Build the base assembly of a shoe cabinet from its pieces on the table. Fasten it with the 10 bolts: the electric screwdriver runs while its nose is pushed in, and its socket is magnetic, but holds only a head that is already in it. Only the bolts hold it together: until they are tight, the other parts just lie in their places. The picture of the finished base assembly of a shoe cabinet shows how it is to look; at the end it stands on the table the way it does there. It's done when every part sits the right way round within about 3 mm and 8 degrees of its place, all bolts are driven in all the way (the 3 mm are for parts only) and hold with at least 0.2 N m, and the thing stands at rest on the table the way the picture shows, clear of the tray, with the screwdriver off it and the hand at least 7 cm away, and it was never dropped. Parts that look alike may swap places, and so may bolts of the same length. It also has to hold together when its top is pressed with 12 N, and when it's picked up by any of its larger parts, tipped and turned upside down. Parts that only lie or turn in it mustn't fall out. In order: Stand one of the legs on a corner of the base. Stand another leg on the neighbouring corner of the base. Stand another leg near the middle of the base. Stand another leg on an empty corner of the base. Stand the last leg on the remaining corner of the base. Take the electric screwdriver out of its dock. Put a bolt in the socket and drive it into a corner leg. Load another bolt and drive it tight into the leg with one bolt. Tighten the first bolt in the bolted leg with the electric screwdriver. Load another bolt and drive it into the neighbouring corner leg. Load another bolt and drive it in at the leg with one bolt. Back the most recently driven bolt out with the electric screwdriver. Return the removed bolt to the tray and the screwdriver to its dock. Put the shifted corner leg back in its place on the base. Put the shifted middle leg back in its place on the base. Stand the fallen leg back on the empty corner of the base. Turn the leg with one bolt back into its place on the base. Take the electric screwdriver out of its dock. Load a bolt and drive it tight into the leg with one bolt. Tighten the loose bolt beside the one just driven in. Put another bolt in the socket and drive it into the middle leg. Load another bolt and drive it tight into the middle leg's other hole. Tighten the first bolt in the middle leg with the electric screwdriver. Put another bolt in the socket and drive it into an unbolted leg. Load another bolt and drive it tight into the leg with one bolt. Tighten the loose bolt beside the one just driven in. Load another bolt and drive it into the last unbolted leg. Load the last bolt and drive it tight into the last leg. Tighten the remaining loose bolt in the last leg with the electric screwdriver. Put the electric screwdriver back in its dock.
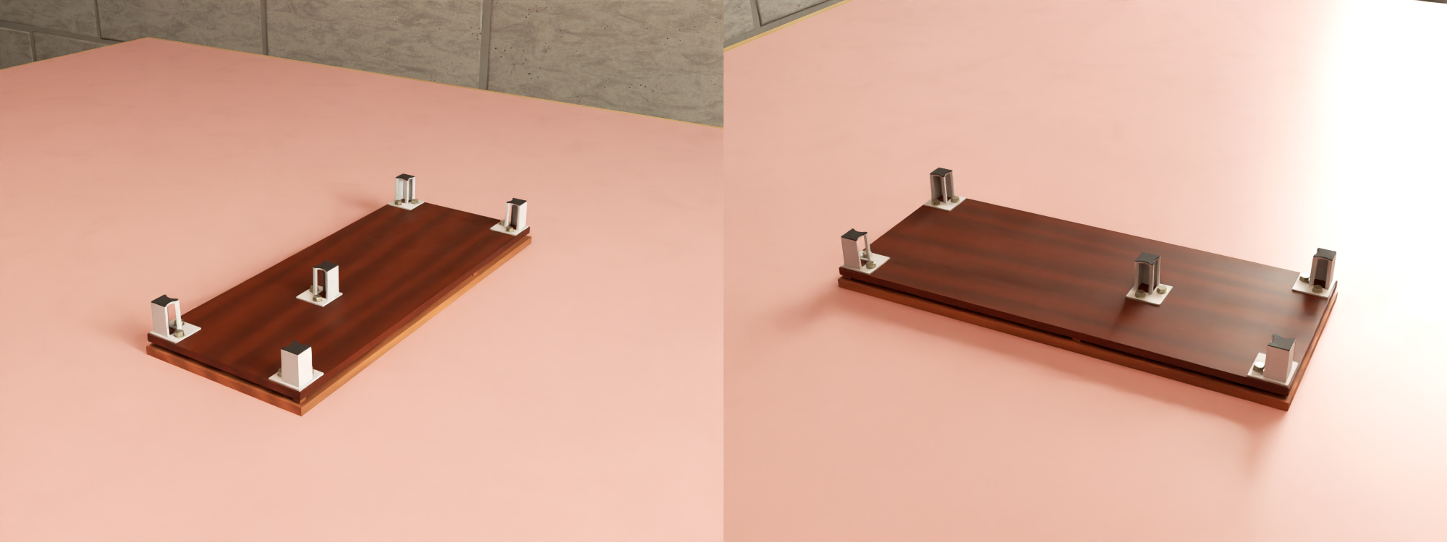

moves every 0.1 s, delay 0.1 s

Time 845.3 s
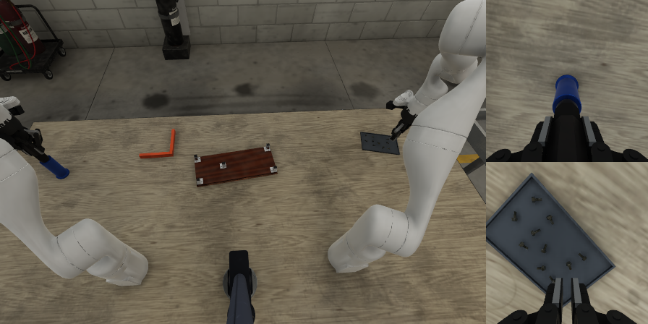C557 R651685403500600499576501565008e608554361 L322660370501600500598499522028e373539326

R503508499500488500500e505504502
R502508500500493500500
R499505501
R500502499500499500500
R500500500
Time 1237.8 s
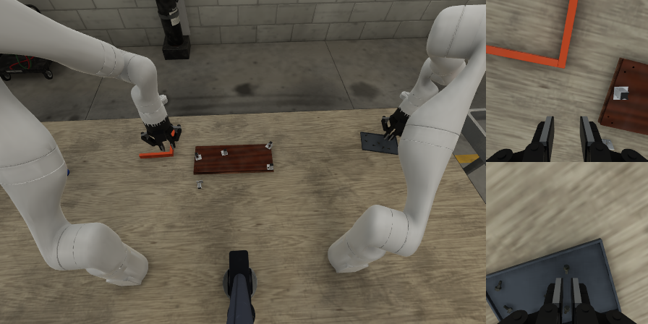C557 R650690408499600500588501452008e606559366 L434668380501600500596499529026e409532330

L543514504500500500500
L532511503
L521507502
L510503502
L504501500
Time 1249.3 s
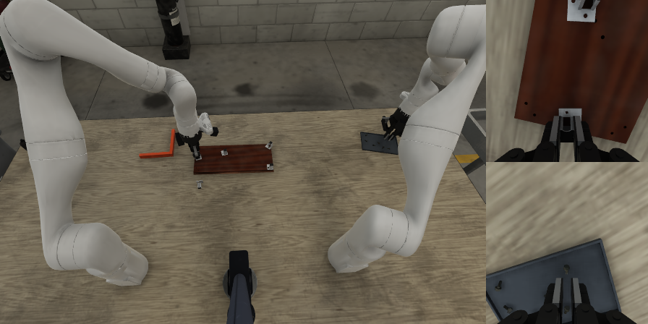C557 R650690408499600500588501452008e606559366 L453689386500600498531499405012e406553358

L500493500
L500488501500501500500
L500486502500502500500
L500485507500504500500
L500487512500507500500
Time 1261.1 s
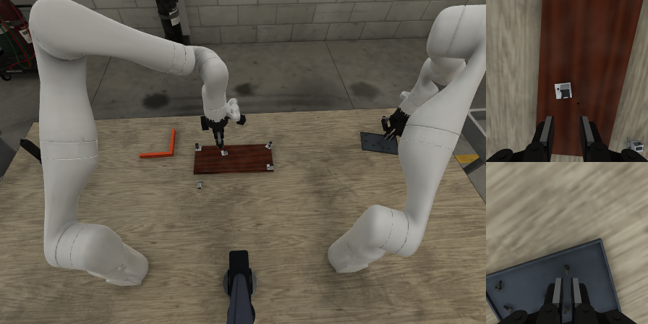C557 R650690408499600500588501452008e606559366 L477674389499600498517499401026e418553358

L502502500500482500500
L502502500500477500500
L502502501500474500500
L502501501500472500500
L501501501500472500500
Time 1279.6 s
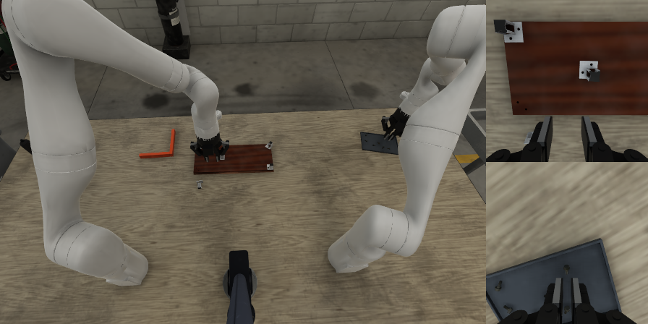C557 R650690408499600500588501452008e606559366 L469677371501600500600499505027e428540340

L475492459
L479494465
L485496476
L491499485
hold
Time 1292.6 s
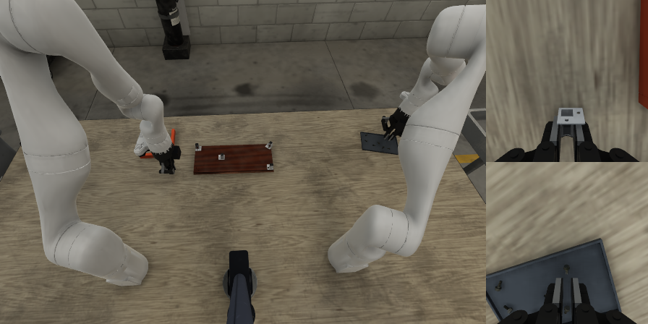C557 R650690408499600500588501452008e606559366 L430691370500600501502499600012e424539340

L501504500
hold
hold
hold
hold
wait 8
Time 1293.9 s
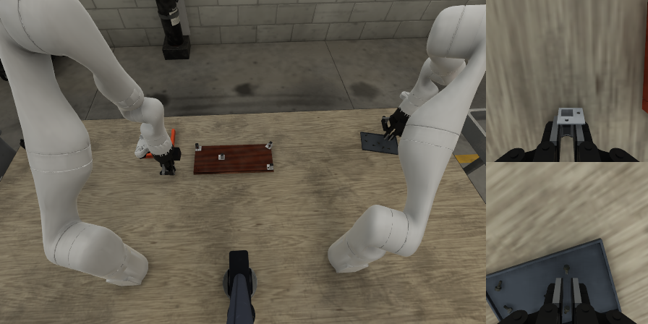C557 R650690408499600500588501452008e606559366 L430693370500600501501499600012e424540341

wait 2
L500501500
L499502500
L499503500
L500504500
L501504500
L500500500
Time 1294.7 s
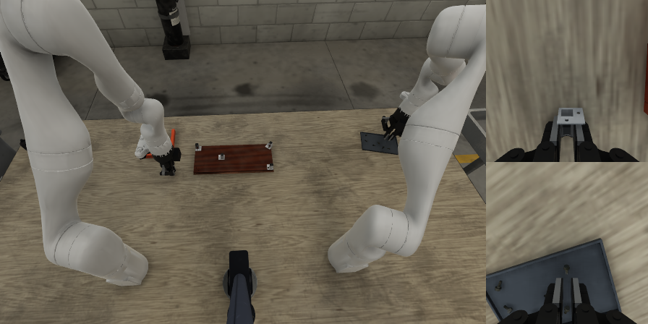C557 R650690408499600500588501452008e606559366 L430694370500600501501499600012e424541342

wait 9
L501500500500500500514
hold
hold
hold
hold
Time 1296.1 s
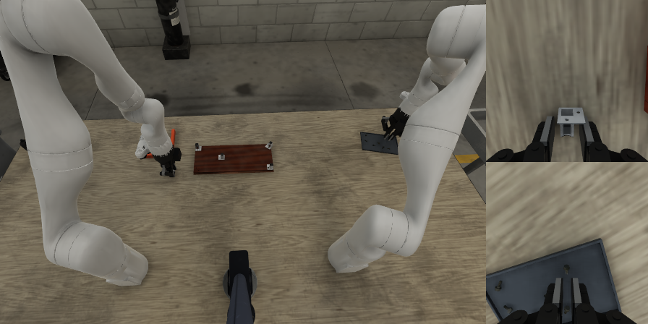C557 R650690408499600500588501452008e606559366 L430694370500600501501499600026e425541342

L499498500
L499494500
L500489500
L501484500
L503478502
L503473503
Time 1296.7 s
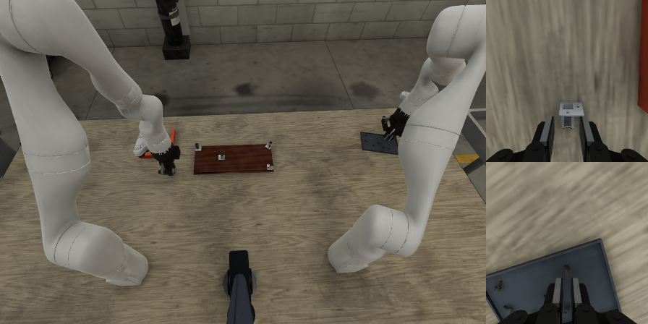C557 R650690408499600500588501452008e606559366 L430689370500600502501498600026e424538338

L504471503
L503473502
L503480502
L501487500
L501494500
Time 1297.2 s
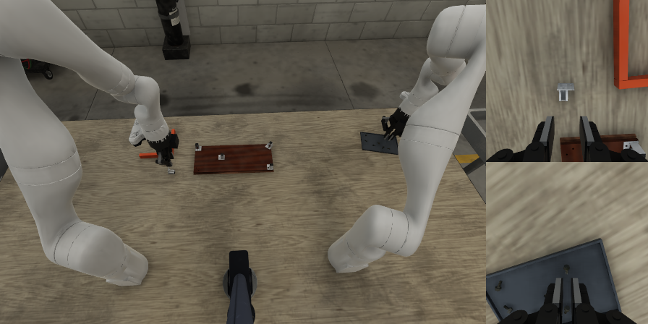C557 R650690408499600500588501452008e606559366 L432676371500600502501498600026e423531327

hold
hold
hold
hold
hold
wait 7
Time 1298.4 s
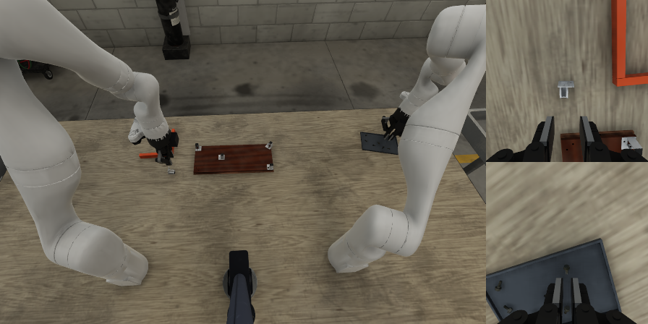C557 R650690408499600500588501452008e606559366 L432674371500600501501499600026e423531326

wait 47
L500500500500500501500
L500501500500500503500
L500503500500500506500
L501506499500500509500
L502508499500500512500
L502509499500500516500
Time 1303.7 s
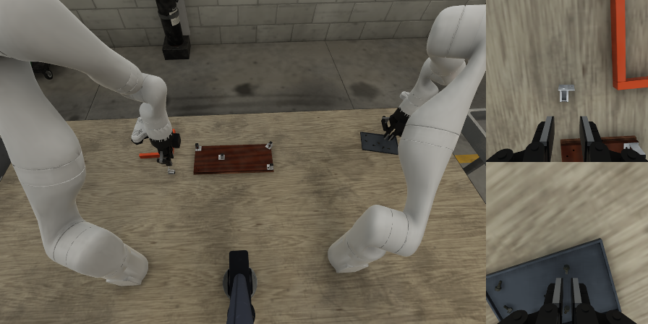C557 R650690408499600500588501452008e606559366 L432675371492600501501499600026e428532326

L503510499501500519500
L503512499501500521500
L503514499501500525500
L503515499501501528500e576544504
L504515499501501529500
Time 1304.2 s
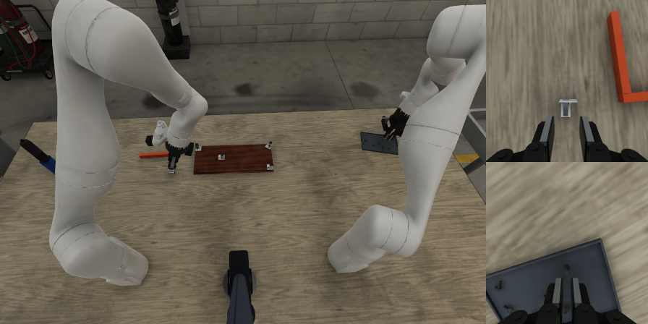C557 R650690408499600500588501452008e606559366 L433681370459591502501498600026e456542329

L503514500501500527500
L503511500501501522500
L500508500500500516500
L500505500500500509500
hold
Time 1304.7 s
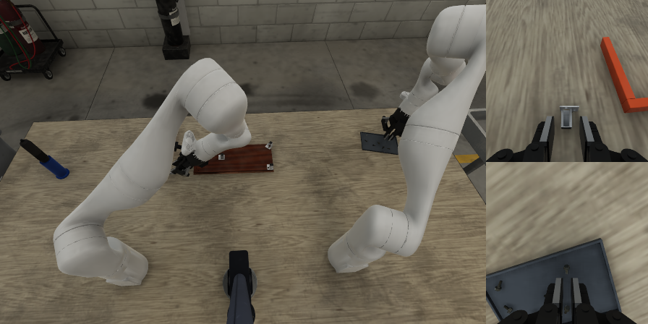C557 R650690408499600500588501452008e606559366 L435687370426567503502498600026e486567329

hold
hold
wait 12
L499501500
L498503500
L496506499
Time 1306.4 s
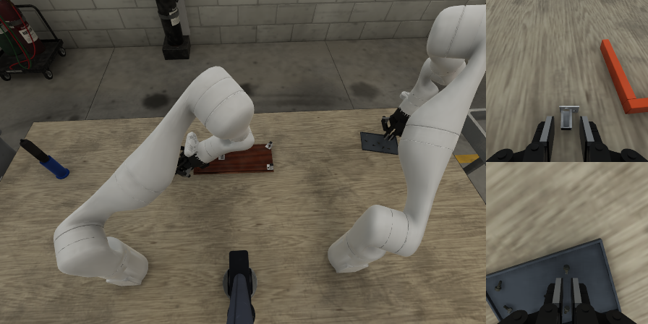C557 R650690408499600500588501452008e606559366 L435688370424565503502498600026e488569329

L495508499
L495509500
L495508500
L496506500
L497503500
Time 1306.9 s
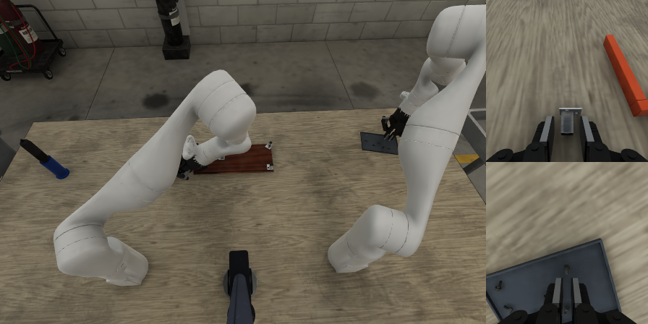C557 R650690408499600500588501452008e606559366 L432692370424564503502498600026e489572330

L499501500
hold
L501500500500500500474
hold
hold
hold
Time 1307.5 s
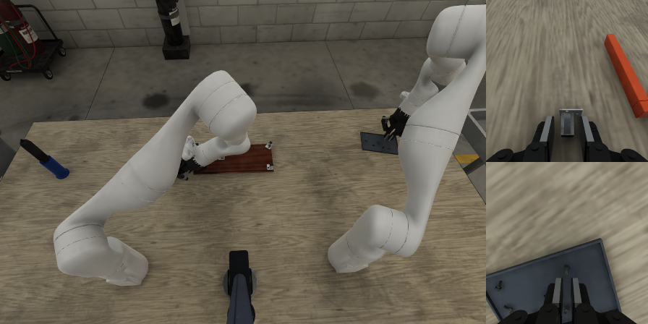C557 R650690408499600500588501452008e606559366 L432693370424564503502498600020e489573331

hold
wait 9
L500499500
L500496500
L500491500500500499500
L499487500500500497500
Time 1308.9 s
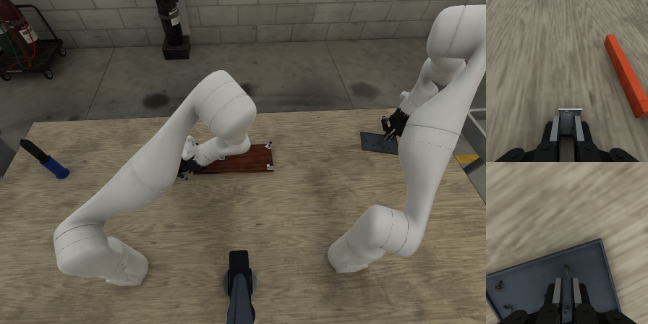C557 R650690408499600500588501452008e606559366 L432692370424564503502498600012e489572330

L499484500500500491500
L499483500500500483500
L498483501499500476500
L497486500499500472500
L497488499499500470500
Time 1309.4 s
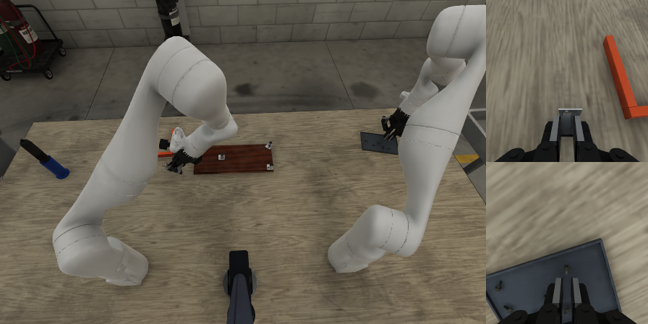C557 R650690408499600500588501452008e606559366 L431683370444583503502498600012e464548329

L498489500499500473500
L498490501500499476500
L499493501500499479500
L498494500499500481500
L498497500499500482500
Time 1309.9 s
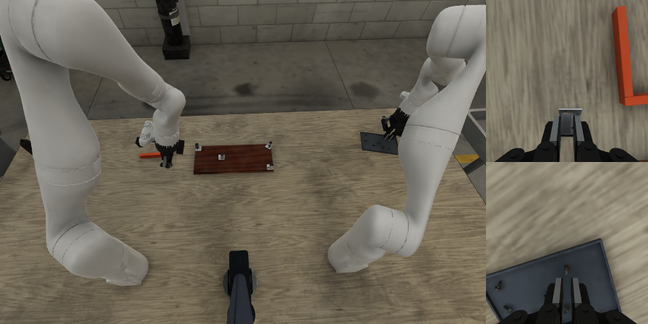C557 R650690408499600499588501452008e606559366 L430679370481598502501498600012e436535328

L498499500499500483500
L499502500499500483500
L499504500499500483500
L498506500499500483500e448506511
L498506500499500483500
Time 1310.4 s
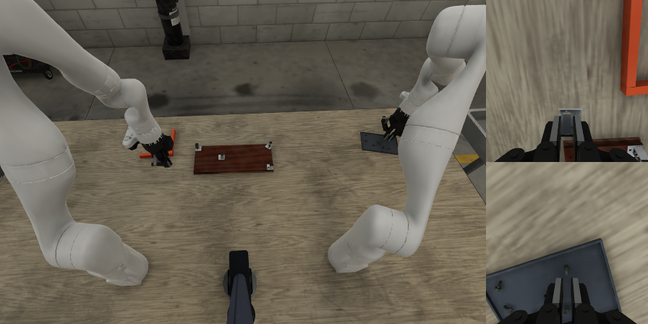C557 R650690408499600499588501452008e606559366 L429679370511599501501499600012e413532330

L499506499499499482500
L499506499499499482500
L499507500500500480500
L499508500499500477500
L498509500499500476500
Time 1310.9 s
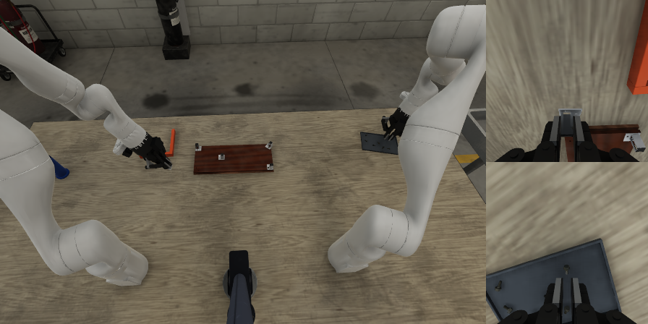C557 R650690408499600499588501452008e606559366 L427682370541591500501500600012e385540335

L498511501499499477500e424548506
L499513500500499481500
L500514500500500486500
L501512499500500492500
L500510499
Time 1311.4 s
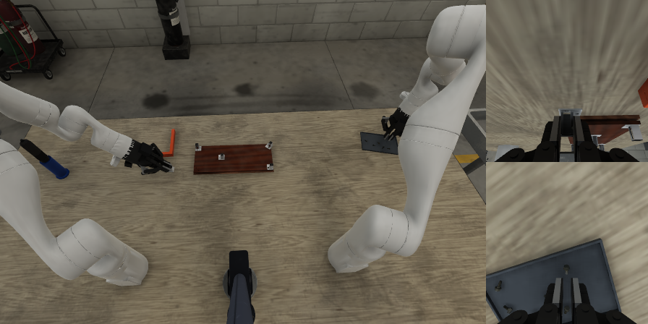C557 R650690408499600499588501452008e606559366 L426688370569572499501500600012e352561339

L500506500
hold
L500501500
hold
hold
hold
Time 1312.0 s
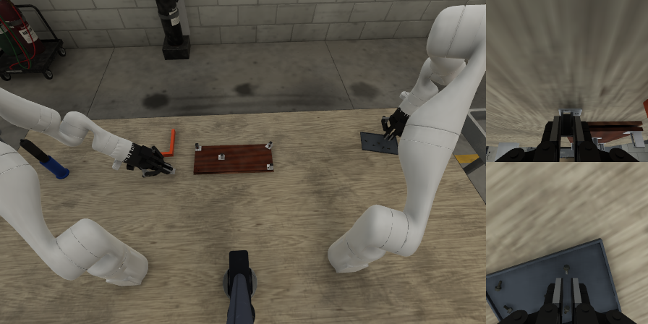C557 R650690408499600500588501452008e606559366 L426691370571570499501500600012e348565340

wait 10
L500501500
L500503500
L500504500
L500504501
L500504501
L501504500
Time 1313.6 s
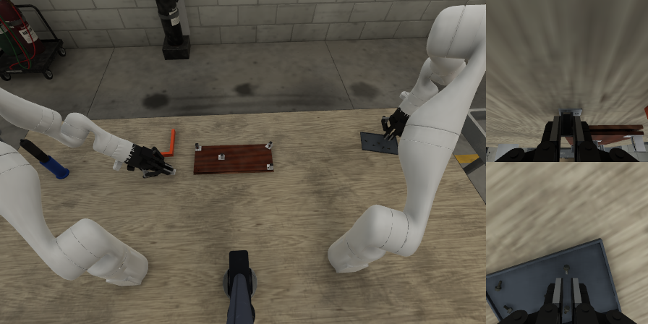C557 R650690408499600500588501452008e606559366 L426692370571570499501500600012e348567341

hold
L500500500
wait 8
L500500500500500500514
L500500500500500500513
hold
hold
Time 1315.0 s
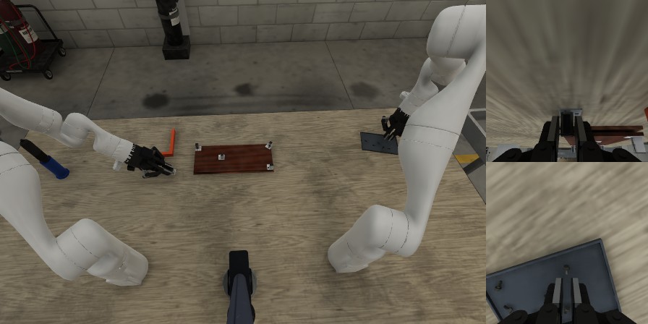C557 R650690408499600500588501452008e606559366 L426692370571570499501500600025e348567341

hold
L501500500500500503500
L502500500500500507500
L503499499500500513500
L502499499500500518500
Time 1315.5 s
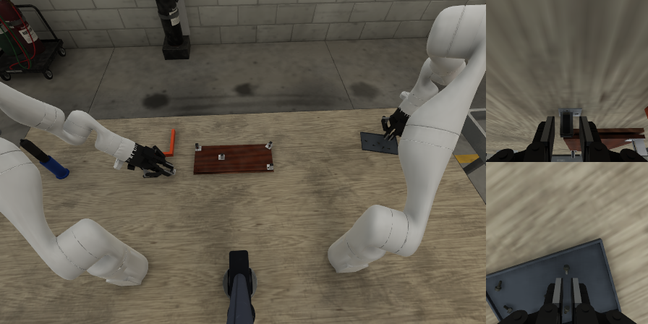C557 R650690408499600500588501452008e606559366 L427692370566575499500500600025e351564342

L503498500500500521500
L502499500500500522500
L502499500501500522500
L502498500501500520500
L502498499500500518500
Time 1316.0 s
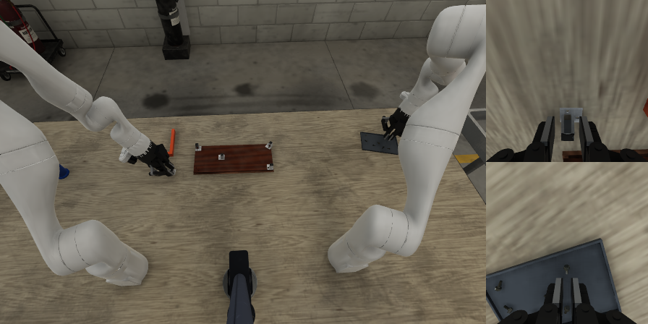C557 R650690408499600500588501452008e606559366 L428692370535594500500500600025e384545344

L502499500500500517500
L502499500500501517500
L501499500500501515500
L501499500500500512500
L501500500500500509500
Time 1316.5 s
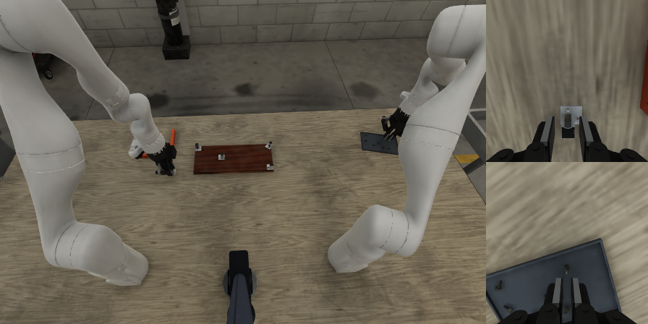C557 R650690408499600500588501452008e606559366 L429691370508600501500499600025e418539341

L501500500501500507500
hold
hold
hold
hold
